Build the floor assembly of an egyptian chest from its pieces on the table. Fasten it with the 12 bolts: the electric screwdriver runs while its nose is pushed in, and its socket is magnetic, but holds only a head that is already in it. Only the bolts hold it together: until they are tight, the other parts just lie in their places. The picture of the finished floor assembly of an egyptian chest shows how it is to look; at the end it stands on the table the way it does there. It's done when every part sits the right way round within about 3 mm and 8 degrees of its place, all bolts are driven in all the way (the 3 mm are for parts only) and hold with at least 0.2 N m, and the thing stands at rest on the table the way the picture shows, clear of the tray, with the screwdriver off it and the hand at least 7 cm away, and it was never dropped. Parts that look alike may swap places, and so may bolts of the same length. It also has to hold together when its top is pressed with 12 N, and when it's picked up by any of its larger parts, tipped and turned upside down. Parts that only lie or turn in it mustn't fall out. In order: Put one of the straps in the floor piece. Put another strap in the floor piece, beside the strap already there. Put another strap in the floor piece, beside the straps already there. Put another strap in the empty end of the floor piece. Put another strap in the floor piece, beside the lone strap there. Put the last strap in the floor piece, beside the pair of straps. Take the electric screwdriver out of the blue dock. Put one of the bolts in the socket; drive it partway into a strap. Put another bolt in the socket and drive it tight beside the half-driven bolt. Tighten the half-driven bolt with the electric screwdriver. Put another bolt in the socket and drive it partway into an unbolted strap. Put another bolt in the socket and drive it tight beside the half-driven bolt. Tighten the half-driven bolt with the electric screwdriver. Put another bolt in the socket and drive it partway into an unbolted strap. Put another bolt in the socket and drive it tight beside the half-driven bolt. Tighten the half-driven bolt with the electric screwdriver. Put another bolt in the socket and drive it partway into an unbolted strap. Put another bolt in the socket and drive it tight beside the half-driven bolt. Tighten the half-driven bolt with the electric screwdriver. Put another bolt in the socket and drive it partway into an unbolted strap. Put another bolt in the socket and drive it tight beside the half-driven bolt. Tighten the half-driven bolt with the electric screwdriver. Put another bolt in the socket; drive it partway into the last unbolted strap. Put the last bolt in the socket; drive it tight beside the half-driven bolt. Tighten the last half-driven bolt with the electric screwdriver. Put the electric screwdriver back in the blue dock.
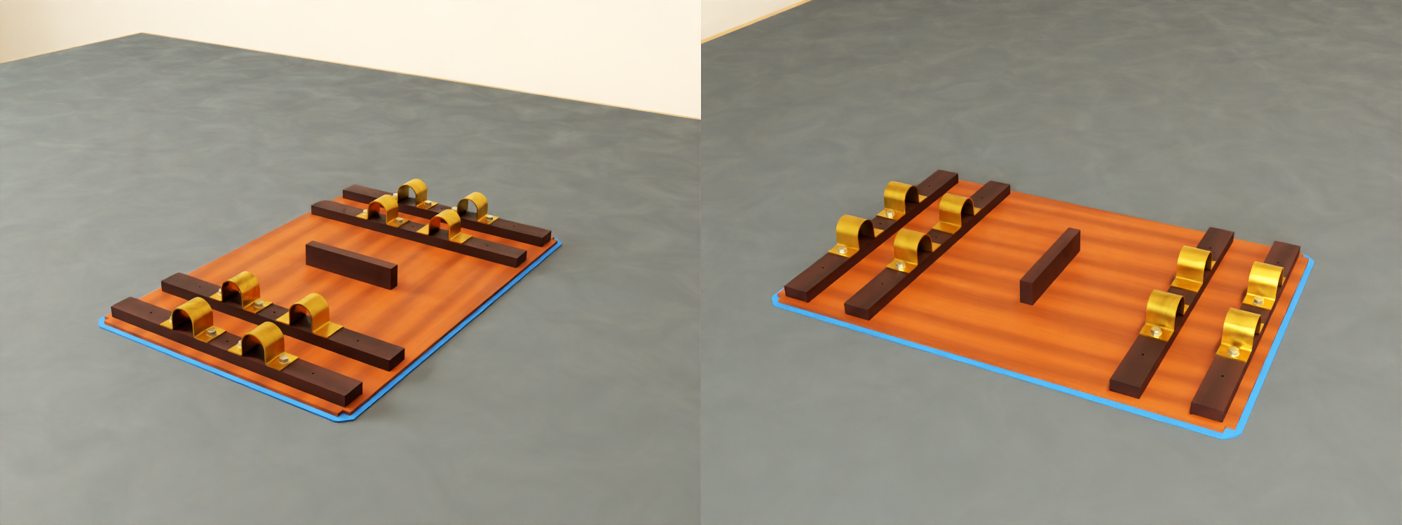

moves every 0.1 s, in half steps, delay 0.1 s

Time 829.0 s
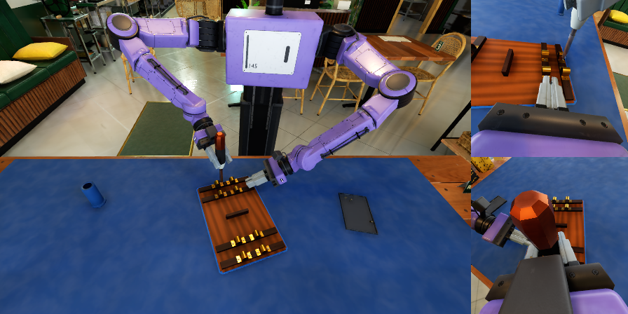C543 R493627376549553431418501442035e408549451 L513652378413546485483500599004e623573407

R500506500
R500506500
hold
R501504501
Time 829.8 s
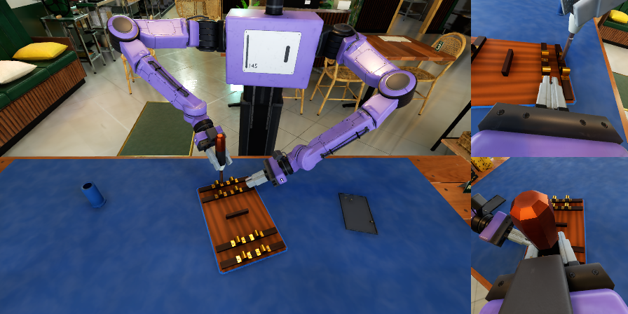C543 R493628376549553431418500442035e408550451 L513652378413546485483501599004e623573407

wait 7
R500502500
hold
hold
R503502500
R504502499
hold
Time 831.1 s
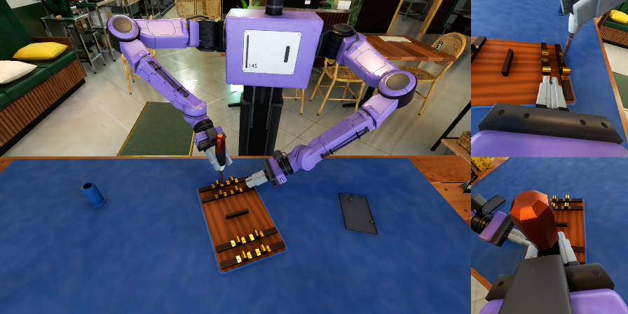C543 R493628376549553431418500442035e408550450 L513652378413546485483501599004e623573407

R504502499
hold
hold
hold
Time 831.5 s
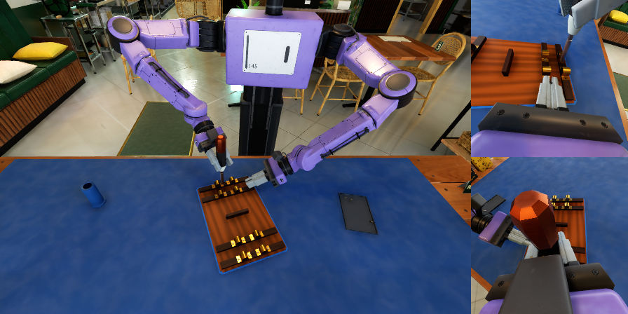C543 R494629375549553431418500442035e408550450 L513652378413546485483500599004e623573407

R501498501
hold
hold
hold
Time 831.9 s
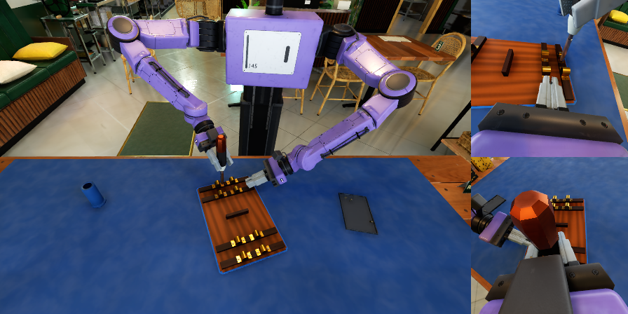C543 R494628376549553431418500442035e409550450 L513652378413546485483501599004e623572407

R500504500
R500506500
R499506501
R496506501
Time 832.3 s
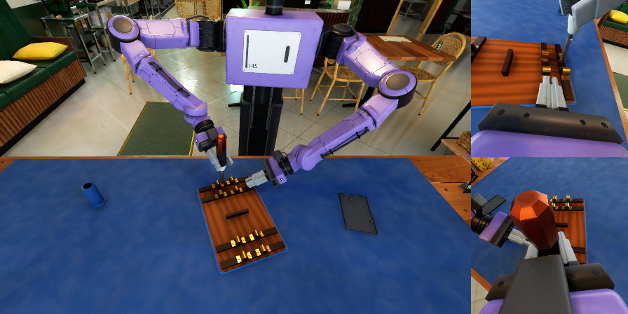C543 R494629376549552431418500442035e409550450 L513652378413546485483501599004e623573407

hold
R493506501500500500500
R493504501
R493500499
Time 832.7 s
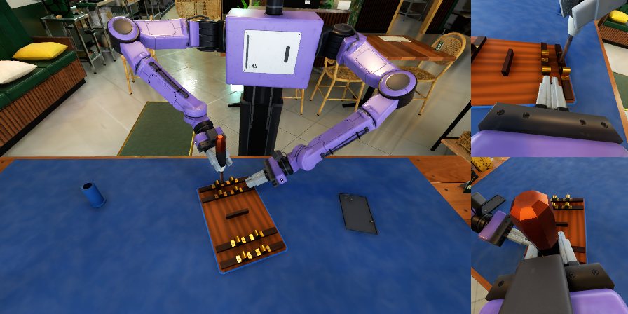C543 R493629376550552431418501442035e408551451 L513652378413546485483500599004e623573407

R494500500
hold
hold
hold
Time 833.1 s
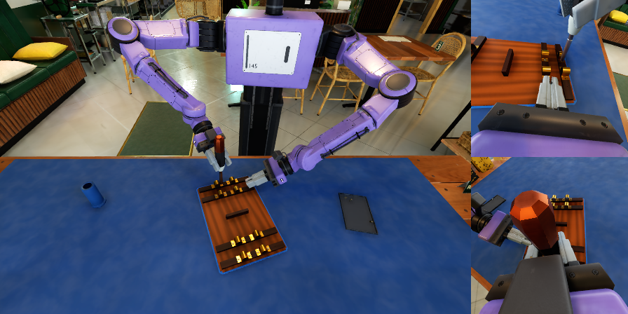C543 R493629376550552431418501442035e408551451 L513652378413546485483500599004e623573407

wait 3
R499500499
R501502499
R503502497
hold
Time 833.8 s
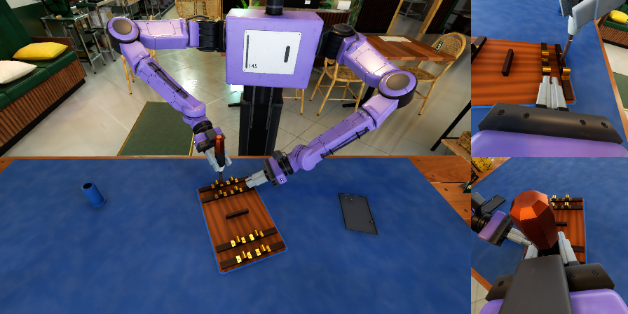C543 R493629376550552431418501442035e408551451 L513652378413546485483501599004e623573407

R503502497
R501502496
R501502496
hold
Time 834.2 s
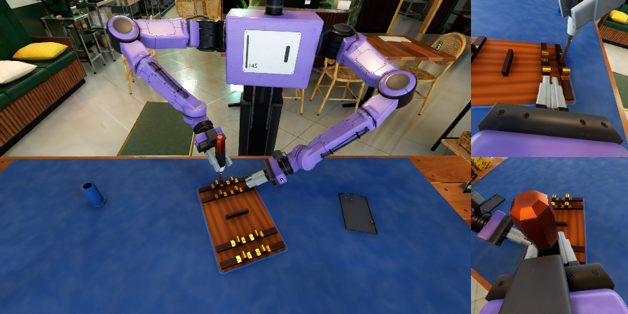C543 R493630376549553431418501442035e408550450 L513652378413546485483501599004e623573407

hold
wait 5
R500502500
R499502504
R496502504
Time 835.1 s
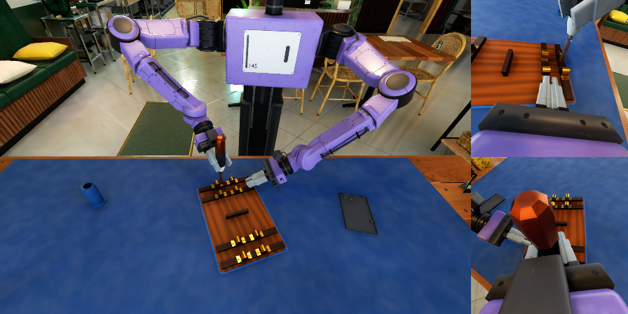C543 R493630376549553431418500442035e408551450 L513652378413546485483501599004e623573407

R496502504
hold
R496504504
hold
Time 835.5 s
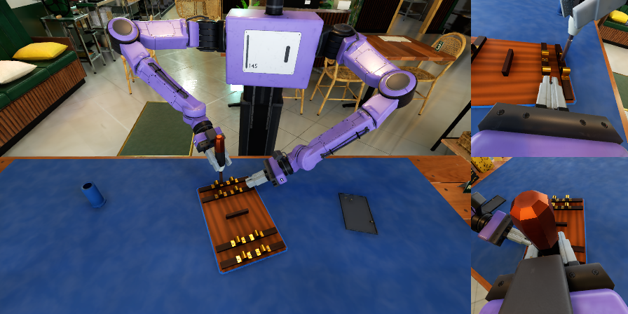C543 R493629376550551430418501442035e407552452 L513652378413546485483501599004e623573407

L500500500
hold
hold
hold
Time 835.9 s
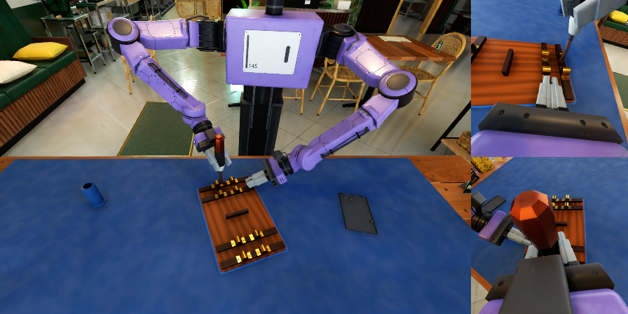C543 R492629376550551430418501442035e407552452 L513652378413546485483501599004e623573407

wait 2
R500504500
R501504499
R503506497 L500504500
R501508499 L500506500
R500510500 L500510500
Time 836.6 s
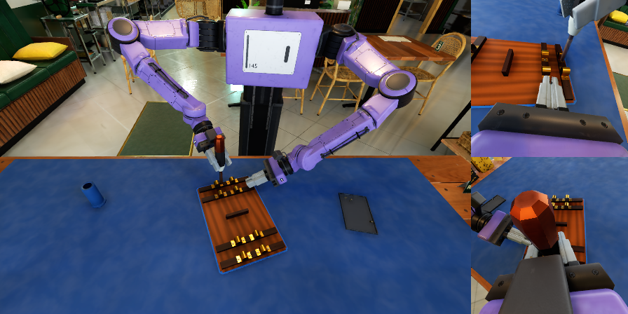C543 R493630376550552430418500442035e408551451 L513653378413546485483501599004e623573407

R497512500 L500510500
L499510499
L499508499
L499508499
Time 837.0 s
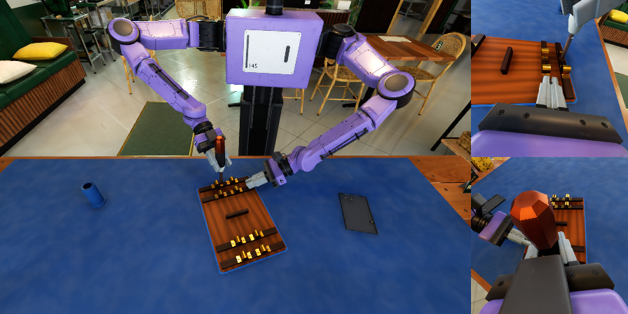C543 R493630376550552430419500442035e408552451 L513654378413546485483501599004e622574407

L499508499
hold
L500506500
R499504499 L501508499
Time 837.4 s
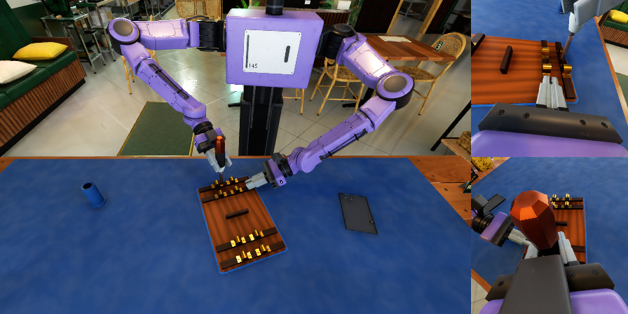C543 R493630376550552430419500442035e408552451 L513655378412546485483501599004e622574407

R499500499 L501508499
R499498499 L501508499501500499500
R499498499
hold
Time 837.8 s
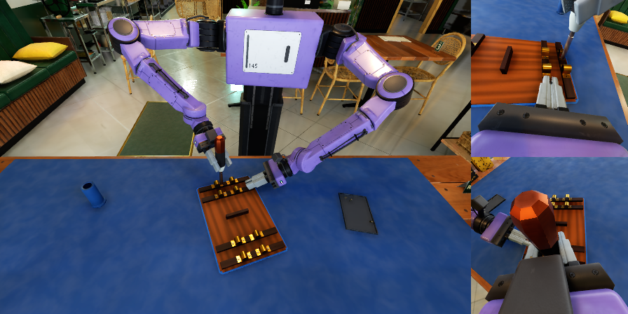C543 R493630376550552430418500442035e408551451 L513655378412545485483501599004e622574406

R499500499
hold
hold
hold
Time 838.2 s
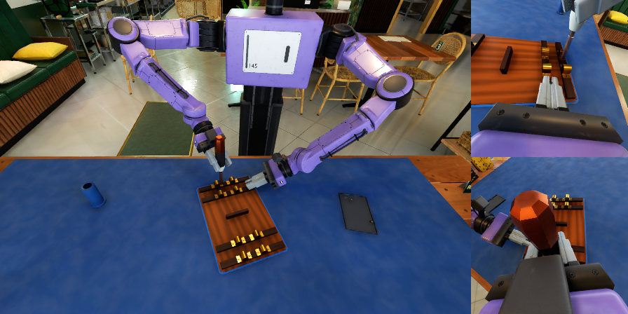C543 R493630376550552430418501442035e408551451 L513655378412545485483500599004e622574406

hold
hold
hold
hold
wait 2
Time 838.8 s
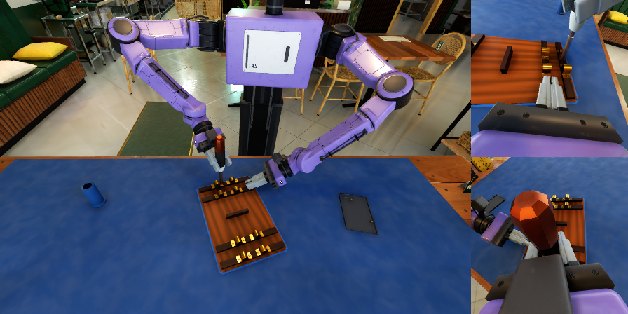C543 R493630376550552430418501442035e408551451 L513655378412545485483500599004e622574406

hold
hold
hold
hold
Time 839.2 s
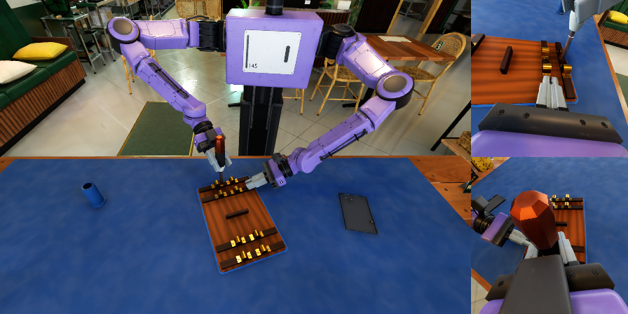C543 R493630376550552431418501442035e408551451 L513655378412545485483500599004e622574406

hold
hold
hold
hold
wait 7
